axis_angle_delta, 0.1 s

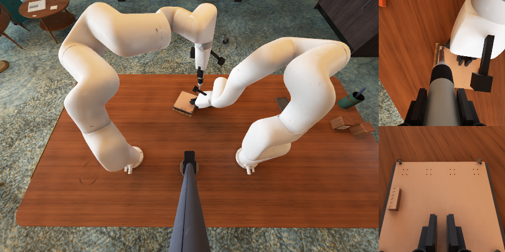R 413 -27 57, 31 71 -64, 92 -40 0, 10. L 466 -59 256, 0 0 -100, -96 26 0, 31. Camera -100 0 786, 42 0 -91, 0 -100 0

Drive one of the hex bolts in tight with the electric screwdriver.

right position: -0.2 0.0 -0.4; rotation: -0.61 0.80 -0.02 0.5; gripper: 1.0
left position: 0.0 0.0 0.1; gripper: 0.0
